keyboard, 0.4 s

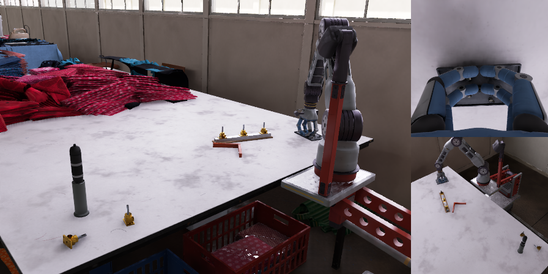R 542 630 1871, -3 100 -1, -37 0 93, 2, tips 18 -9 130, 18 9 131, -18 10 131, -18 -10 131. Base. Camera 635, 1 33 94, 100 -2 0

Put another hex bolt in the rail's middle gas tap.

> r4 x2 thumb 0 0 -1 index 0 -2 -2 middle 0 -1 -2 ring 0 1 -2
